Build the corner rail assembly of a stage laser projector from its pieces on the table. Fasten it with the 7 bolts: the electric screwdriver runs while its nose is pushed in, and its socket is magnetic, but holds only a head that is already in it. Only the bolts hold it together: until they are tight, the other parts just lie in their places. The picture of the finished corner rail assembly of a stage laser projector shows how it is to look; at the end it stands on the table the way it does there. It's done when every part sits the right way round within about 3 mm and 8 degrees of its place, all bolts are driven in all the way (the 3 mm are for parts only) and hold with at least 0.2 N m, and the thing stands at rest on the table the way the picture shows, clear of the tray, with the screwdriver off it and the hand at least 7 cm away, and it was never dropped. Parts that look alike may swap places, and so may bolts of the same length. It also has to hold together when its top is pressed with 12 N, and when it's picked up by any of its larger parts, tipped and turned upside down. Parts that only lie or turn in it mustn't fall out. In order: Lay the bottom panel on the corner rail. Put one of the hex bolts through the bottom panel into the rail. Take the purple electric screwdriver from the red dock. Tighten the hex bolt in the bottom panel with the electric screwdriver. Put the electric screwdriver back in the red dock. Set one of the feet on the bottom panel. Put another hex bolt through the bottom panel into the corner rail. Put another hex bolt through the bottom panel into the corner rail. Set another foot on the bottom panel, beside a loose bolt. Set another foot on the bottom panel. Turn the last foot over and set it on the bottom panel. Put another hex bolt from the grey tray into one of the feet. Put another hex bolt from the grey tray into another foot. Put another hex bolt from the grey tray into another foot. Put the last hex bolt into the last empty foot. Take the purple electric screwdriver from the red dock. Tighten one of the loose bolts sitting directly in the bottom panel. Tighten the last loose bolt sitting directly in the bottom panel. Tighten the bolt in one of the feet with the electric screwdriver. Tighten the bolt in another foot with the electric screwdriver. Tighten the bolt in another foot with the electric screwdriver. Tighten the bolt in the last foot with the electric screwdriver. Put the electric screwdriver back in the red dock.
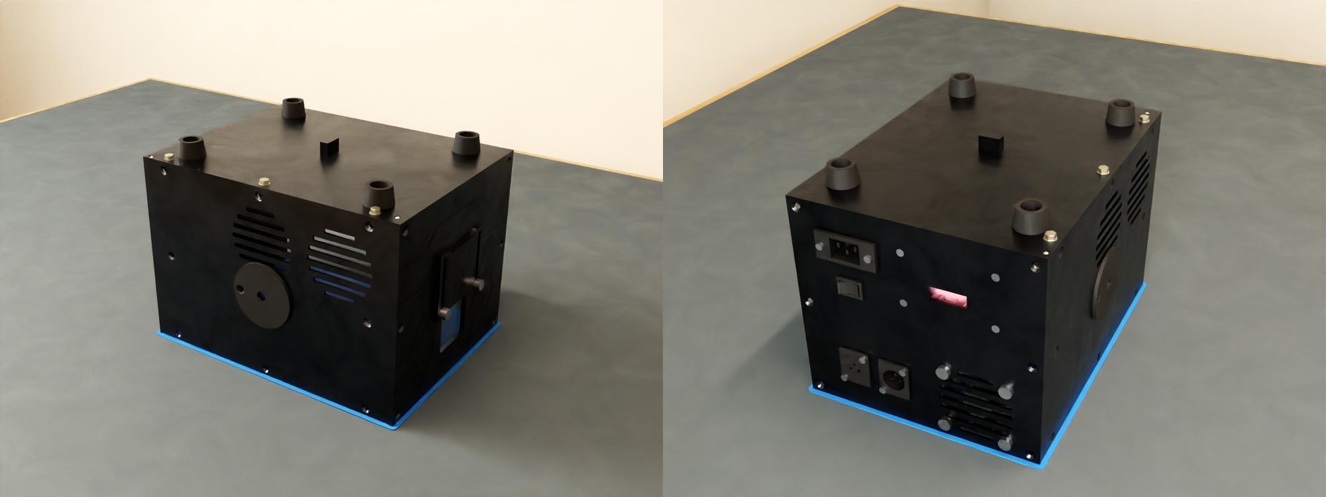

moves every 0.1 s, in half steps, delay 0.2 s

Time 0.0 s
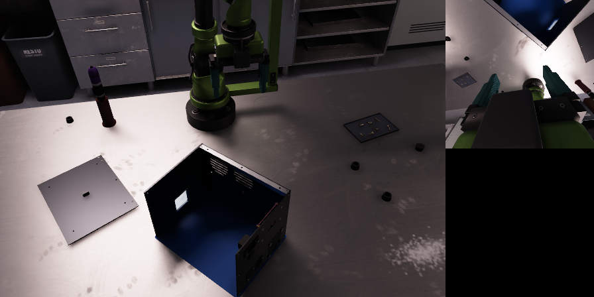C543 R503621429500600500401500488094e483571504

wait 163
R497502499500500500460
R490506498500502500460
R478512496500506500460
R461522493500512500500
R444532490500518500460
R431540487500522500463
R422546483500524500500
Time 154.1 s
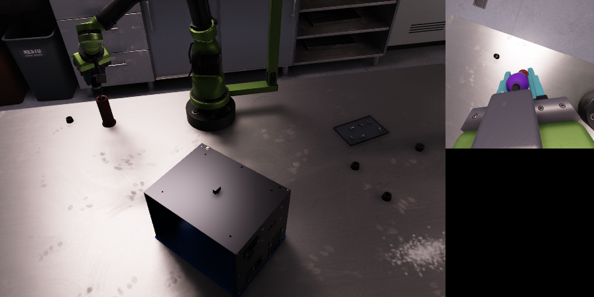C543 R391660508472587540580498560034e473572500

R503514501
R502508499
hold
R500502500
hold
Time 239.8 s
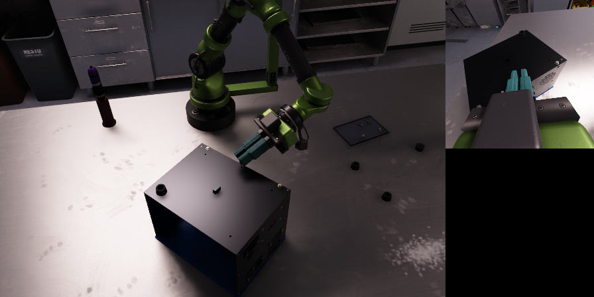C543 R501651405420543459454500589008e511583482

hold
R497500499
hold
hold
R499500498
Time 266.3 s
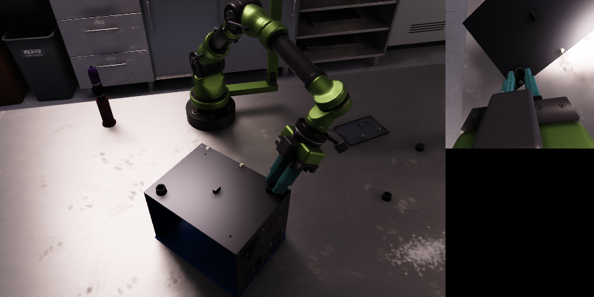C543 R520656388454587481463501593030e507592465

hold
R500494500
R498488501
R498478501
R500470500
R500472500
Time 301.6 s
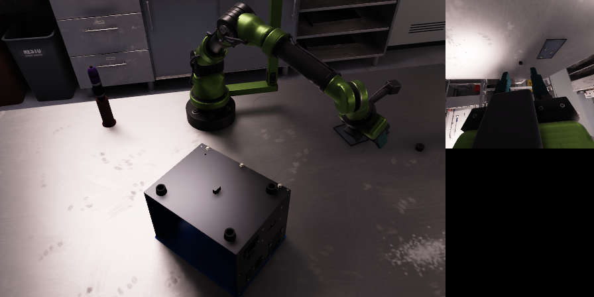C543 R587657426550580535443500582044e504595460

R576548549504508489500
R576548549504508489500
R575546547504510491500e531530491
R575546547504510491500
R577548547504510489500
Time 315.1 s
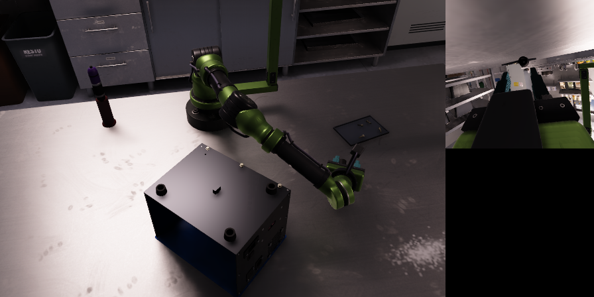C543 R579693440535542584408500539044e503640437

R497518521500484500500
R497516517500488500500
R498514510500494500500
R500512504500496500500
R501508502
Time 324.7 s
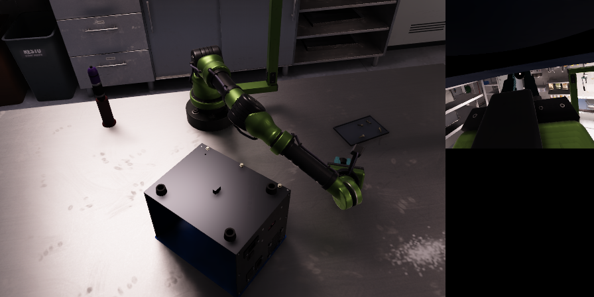C543 R578697446524542588403500526021e508643438

R462448487482502504500
R444446481472502507500
R429446475467502510500
R420444470463502512500
R418442470462502513500e439398544
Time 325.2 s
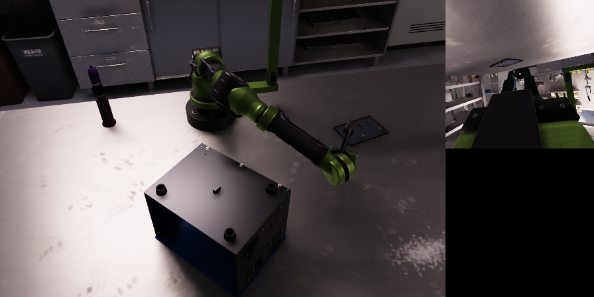C543 R569683443523558578404501528021e498626439

R419440471462502513500
R419440471462502513500
R418442470462504514500
R419442467462504514500
R420440466462502514500
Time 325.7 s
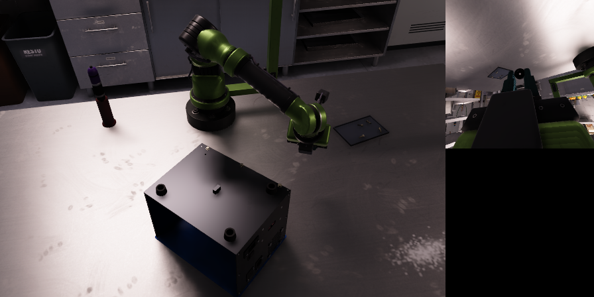C543 R546667435517584551405501531021e482598452

R420440466461502515500e478442582
R418444470461502515500
R417448472461502515500
R412458472459504516500
R407468475456504515500
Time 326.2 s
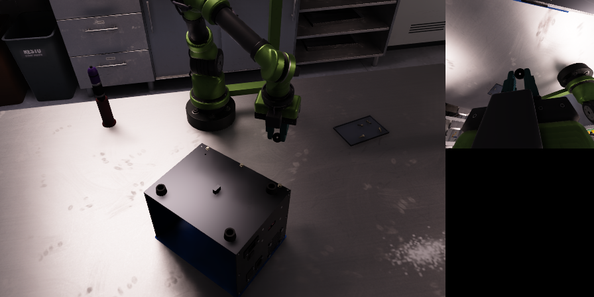C543 R524652426506598516406500534021e475580475

R402480478453504519500
R398490479452504520500
R395498483450504521500
R398500488452504520500
R422508492463502516500
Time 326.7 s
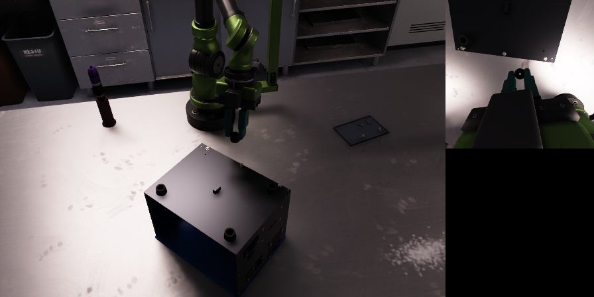C543 R497646419490596473407501537021e483571505

R451516496476502510500
R475518499487502506500
R491516500
R500510500
hold
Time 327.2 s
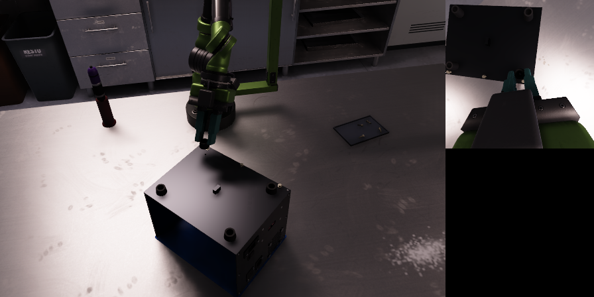C543 R482649418479584450408500539021e493572519

hold
hold
R500500500
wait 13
R500502500
R500506500
R500512500
R500518500
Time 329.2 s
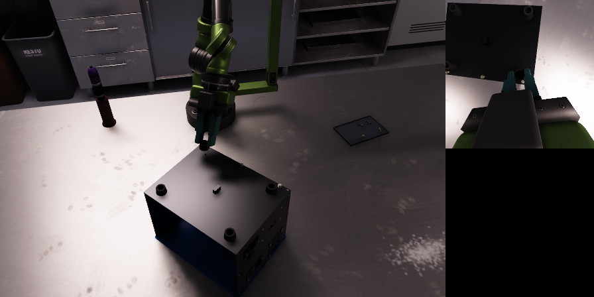C543 R482650418479584450408500539021e493572519

R500520500
R500518500
R502512499
R500508500
hold
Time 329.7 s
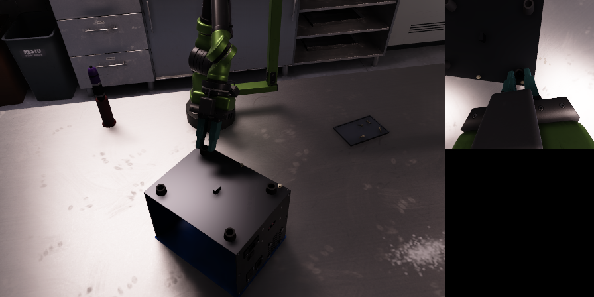C543 R482654418479584450408500539021e492572516

R500502500
R500502500
hold
hold
hold
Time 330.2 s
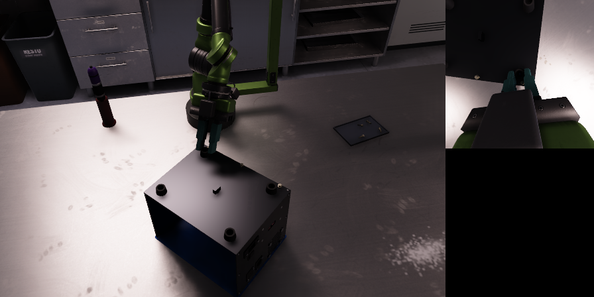C543 R482656418479584450408500539021e492572516

hold
hold
R500500500500500500514
R500500500500500500511
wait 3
R500496500
R500488500
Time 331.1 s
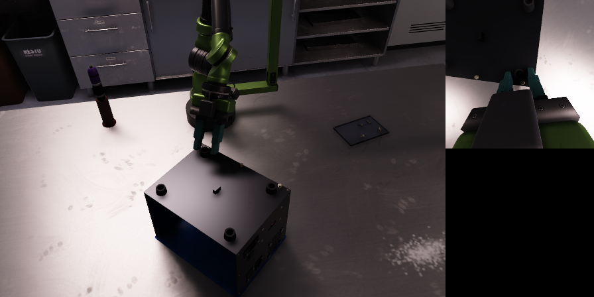C543 R482656418479584450408500539032e492572516

R502478499
R502470499
R502470499
R500478500
R500488500
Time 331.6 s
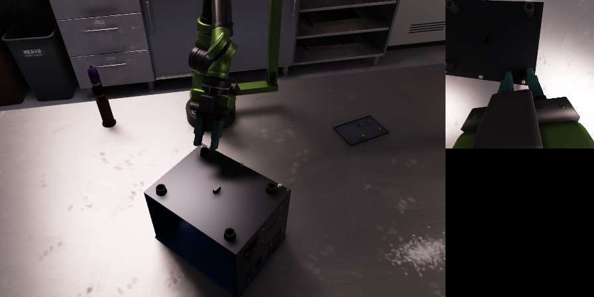C543 R482651418479584450408500539032e493572518

hold
R500500500
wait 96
R500500500500500500482
R507500501500496500500
R518498504500492500500
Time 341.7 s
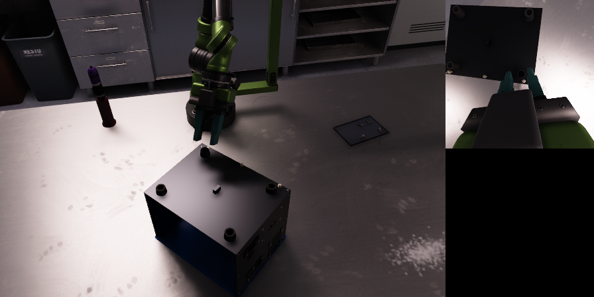C543 R482648418479584450408500539032e493572519

R538498510502484499500
R563496515504472498500
R586494520506464499500e501502520
R601492523506458499500
R608490524506454499500
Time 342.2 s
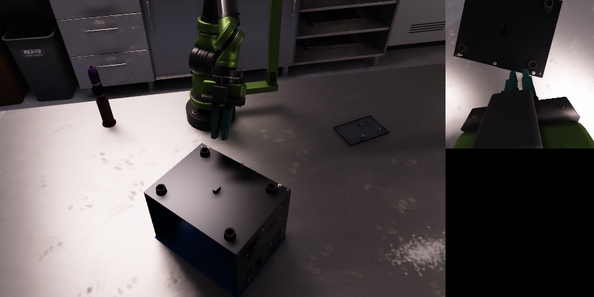C543 R493648421488585449403500524014e493573522

R611490525508454498500
R607492527509454500500
R606496530507454501500
R605498530507454501500
R602500530507456501500
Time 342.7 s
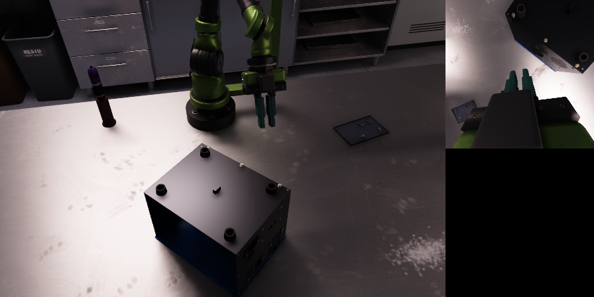C543 R522645428508589454402500481014e490573524

R599504533508460503500
R597512539509464504500
R594520540509468504500
R588528541509472504500
R582534544510476506500
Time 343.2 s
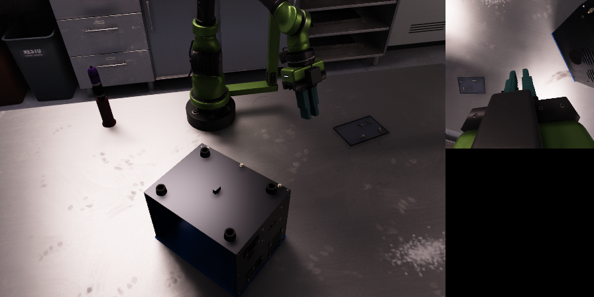C543 R550647437521592467416499446014e487571512

R578540548511480508500
R575546552512484510500
R573554553512486510500
R571558552512488510500
R570556555512488510500
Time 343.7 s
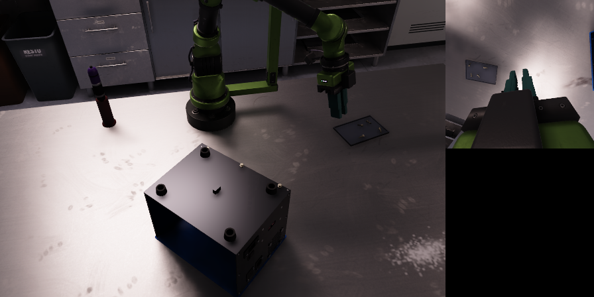C543 R572658450518596481428500430014e490575487

R569554557510488511500
R568552555510488511500
R569552553510488511500e582558472
R570552555510488511500
R571552556510488511500
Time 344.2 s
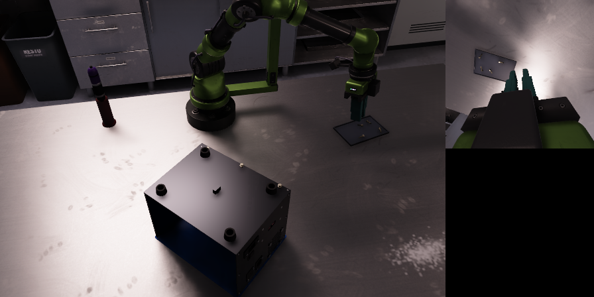C543 R591673465509599493437500423014e511587474

R569552553508488512500
R567552549508488512500
R564552548508490512500
R545546536506492508500
R520538517
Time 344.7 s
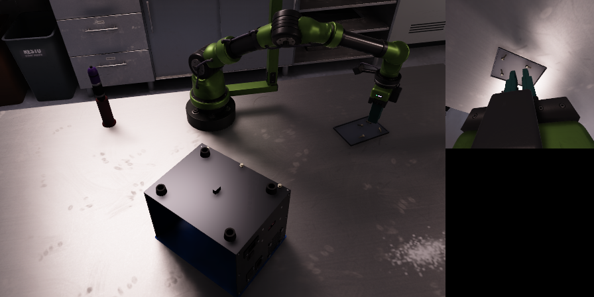C543 R610688480497600502446500416014e535606474

R505524502
hold
hold
R500500500
hold
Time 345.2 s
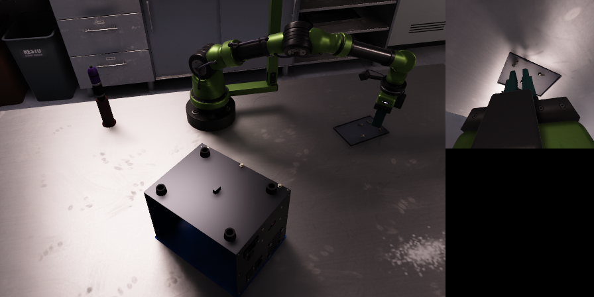C543 R614695483494600503448500415014e543616477

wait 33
R499502503
R494506505
R488510508
R483512511
R480514514
R481516512
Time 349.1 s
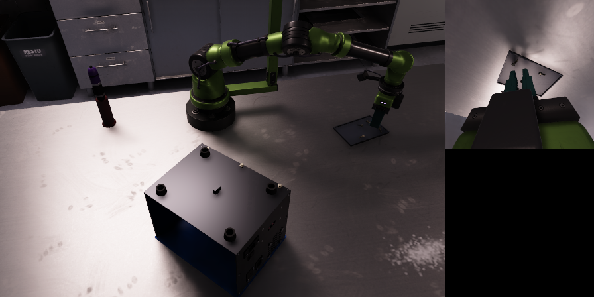C543 R613696484495600503448500415014e542615477

R484514508
R487512504
R495510503
R498510501
hold
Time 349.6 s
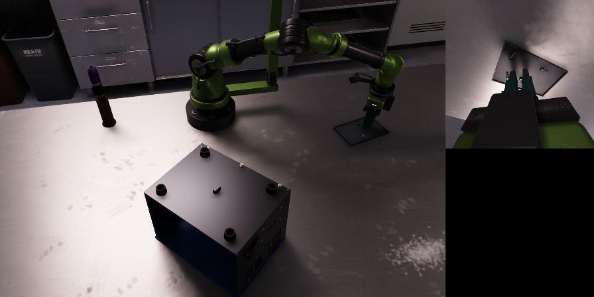C543 R608700487495600503448500415014e540613475

R500504500
R500502500500500500486e500506496
R500500500
hold
hold
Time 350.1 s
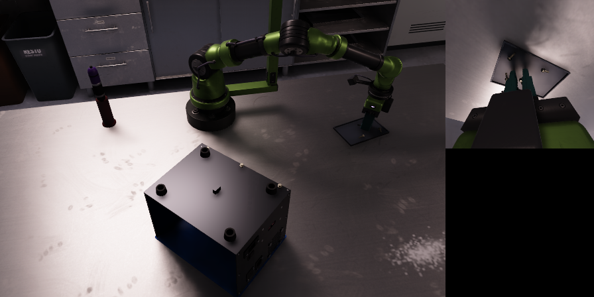C543 R608701487494600503448500415014e540614475

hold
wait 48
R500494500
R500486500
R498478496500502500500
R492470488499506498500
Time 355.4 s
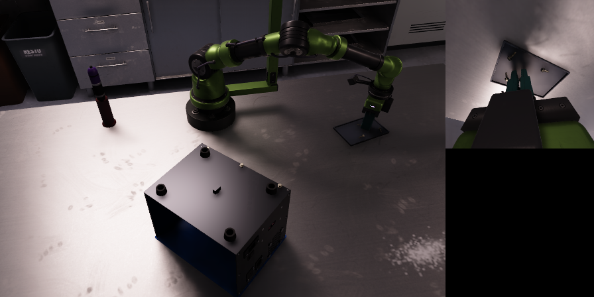C543 R608701487494600503448500415008e540614475

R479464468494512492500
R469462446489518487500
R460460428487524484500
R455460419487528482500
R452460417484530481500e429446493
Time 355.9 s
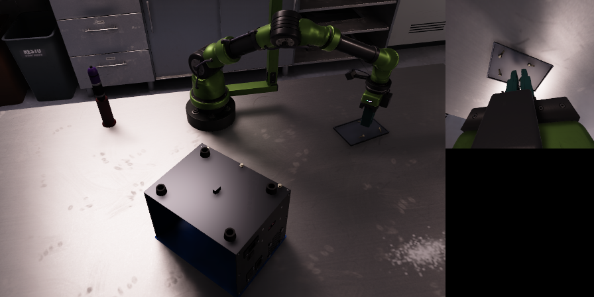C543 R604692481500600499441500419009e532605473

R450462418480530483500
R448460419481530485500
R448458419481530485500
R445458418480530487500
R444458419479528488500
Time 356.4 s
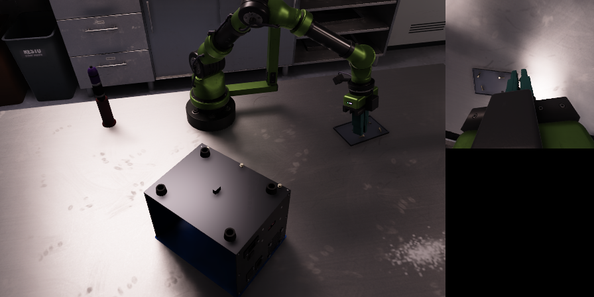C543 R591681458515597481421500439008e513589473

R441456418477528489500
R439456419478530491500
R437458422476530492500
R434458426474530493500
R430458428475530495500
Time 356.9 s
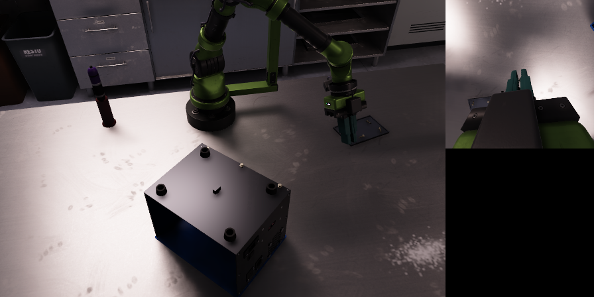C543 R575670436517589458407500463008e501580482

R428460427475530495500
R425462426474532497500
R421464428475532499500
R420464430473530500500
R420462435473530500500
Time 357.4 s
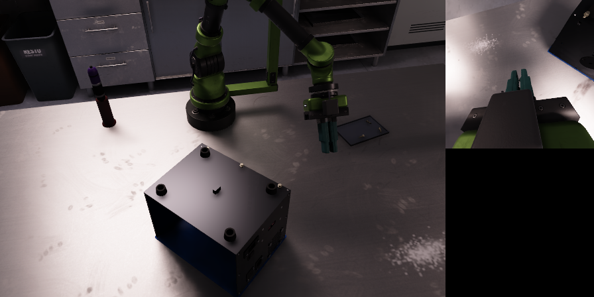C543 R555658415506575434400500491008e496576489

R420462437474532502500
R419462436473532504500
R420460435474530506500
R425460439477530507500e501508475
R438476453481524507500
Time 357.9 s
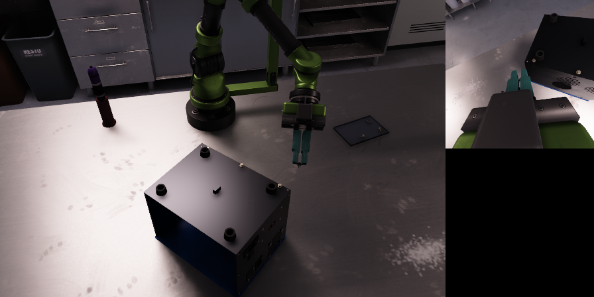C543 R533648397483557419402500521008e494575489

R454494467485516505500
R476508483493508504500
R494514496498504501500
hold
R500504500
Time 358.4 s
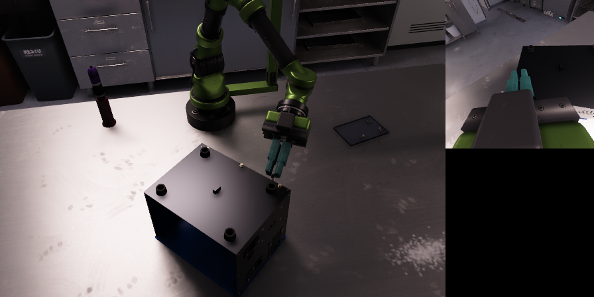C543 R518644385465543417408500539008e495578483

hold
hold
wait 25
R499506503
R500514504
R501516502
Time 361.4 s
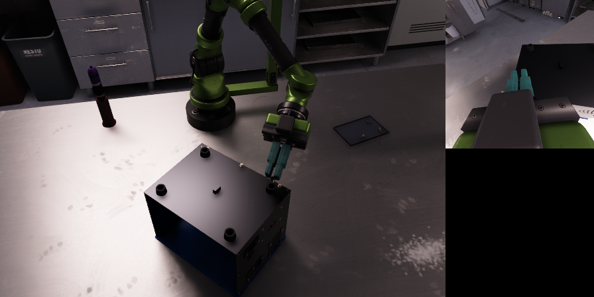C543 R518645386465543417408500539008e496578483

R500514500
R500510500
R500508500
R498506501
R498504501
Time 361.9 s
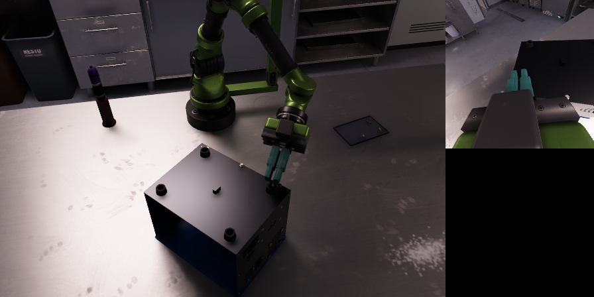C543 R518648386465543417408500539008e497579481

R500502500
R500504500
R500504500
R498504501
R500504500
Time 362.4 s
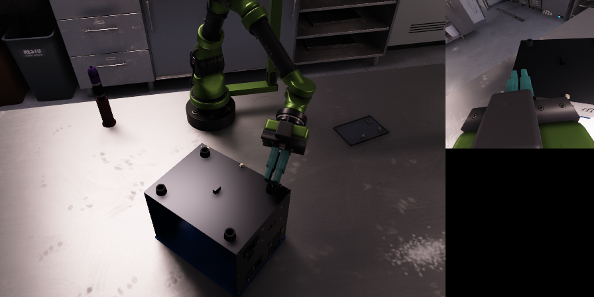C543 R518650386465543417408500539008e497579481

R499502498
hold
R498502496
hold
R498502496
R497500495
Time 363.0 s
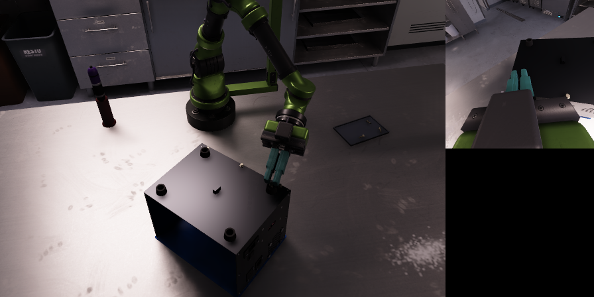C543 R518650386465543417408500539008e497579481

hold
R500500496
hold
R500502500496498502500
R502502504493498504500
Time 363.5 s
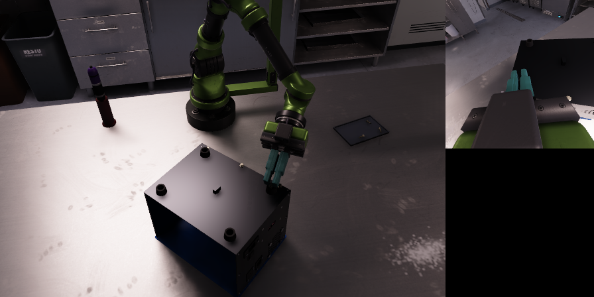C543 R518650385465543417408500539008e497579480

R503502505493500504500
R503502505493500504500
hold
hold
hold
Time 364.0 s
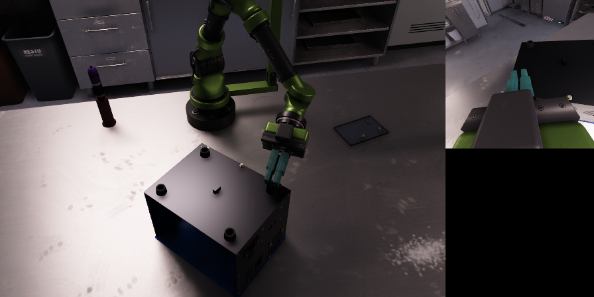C543 R518650386464537414408500539008e498580480

hold
hold
hold
R500500500500500500522
hold
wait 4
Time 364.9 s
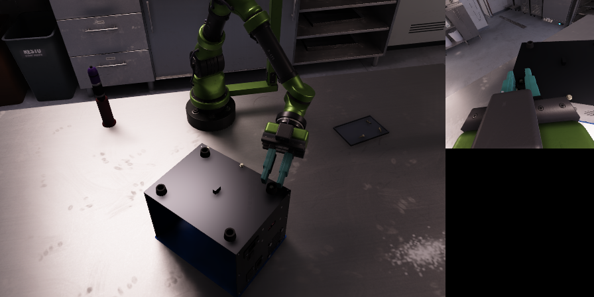C543 R518650386464536414408500539030e498580480

hold
R500502500
R500506500
R500508500
R499506498500500500487
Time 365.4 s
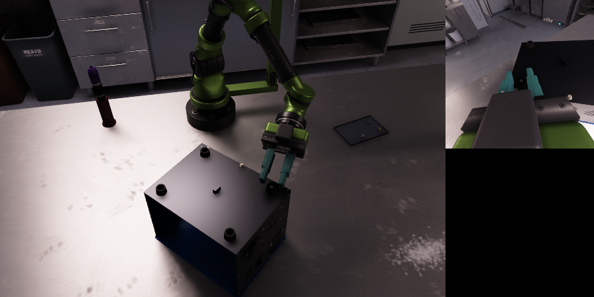C543 R518651386464536414408500539030e499580480

hold
R499500498
R501500497
R502498499
hold
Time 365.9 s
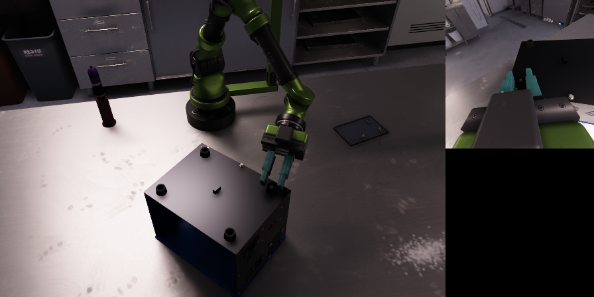C543 R518652385464536414408500539021e499580479

R502498504
R500500504
R497500504
R496500500
R496500497
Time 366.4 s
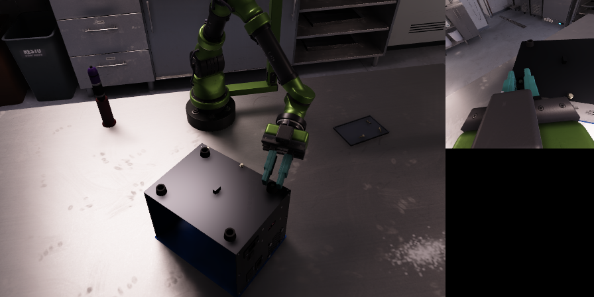C543 R518652386464536414408500539021e499580479

R498500496
hold
R502500499
R504500500
R503500501
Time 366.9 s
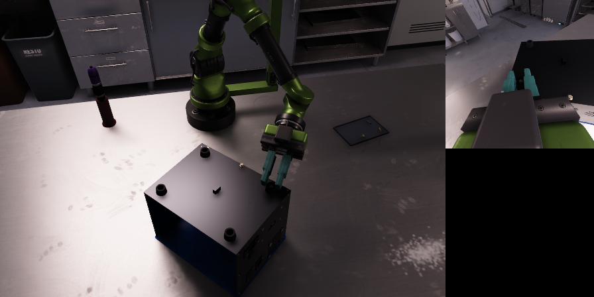C543 R518652385464536414408500539021e499580479

hold
R498500501
R498500501500500500515
R498500501500500500507
hold
